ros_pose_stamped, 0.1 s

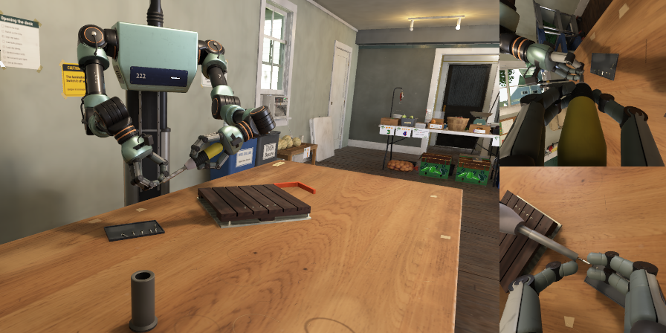R 622 -130 895, 32 48 -82, 52 -81 -27, 11, tips 0 -15 130, 12 14 131, -12 13 131. L 623 -15 961, -3 -87 -50, -2 50 -87, 23, tips 0 21 146, 12 -18 146, -12 -21 146. Base. Camera 1579 -377 1168, -85 48 -21, 48 88 5
right_pose: {position: {x: 0.6217, y: -0.1300, z: 0.8949}, orientation: {x: -0.925, y: -0.236, z: -0.222, w: 0.201}}
right_gripper: {position: 0.0112}
right_thumb: {thumb_x: 0.0000, thumb_y: -0.0149, thumb_z: 0.1297}
right_index: {index_x: 0.0115, index_y: 0.0138, index_z: 0.1308}
right_middle: {middle_x: -0.0115, middle_y: 0.0130, middle_z: 0.1308}
left_pose: {position: {x: 0.6234, y: -0.0152, z: 0.9614}, orientation: {x: 0.003, y: -0.866, z: 0.500, w: 0.017}}
left_gripper: {position: 0.0230}
left_thumb: {thumb_x: 0.0000, thumb_y: 0.0207, thumb_z: 0.1455}
left_index: {index_x: 0.0115, index_y: -0.0181, index_z: 0.1464}
left_middle: {middle_x: -0.0115, middle_y: -0.0206, middle_z: 0.1461}
base: {forward: 0.0000, left: 0.0000, turn_left: 0.000}

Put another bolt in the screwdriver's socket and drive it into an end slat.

right_pose: {position: {x: 0.6182, y: -0.1348, z: 0.9030}, orientation: {x: -0.926, y: -0.234, z: -0.220, w: 0.199}}
right_gripper: {position: 0.0114}
right_thumb: {thumb_x: 0.0000, thumb_y: -0.0148, thumb_z: 0.1300}
right_index: {index_x: 0.0115, index_y: 0.0142, index_z: 0.1309}
right_middle: {middle_x: -0.0115, middle_y: 0.0132, middle_z: 0.1308}
left_pose: {position: {x: 0.6236, y: -0.0100, z: 0.9619}, orientation: {x: 0.005, y: -0.869, z: 0.495, w: 0.017}}
left_gripper: {position: 0.0081}
left_thumb: {thumb_x: 0.0000, thumb_y: -0.0023, thumb_z: 0.1356}
left_index: {index_x: 0.0115, index_y: -0.0012, index_z: 0.1403}
left_middle: {middle_x: -0.0115, middle_y: -0.0028, middle_z: 0.1393}
base: {forward: 0.0000, left: -0.0002, turn_left: 0.000}
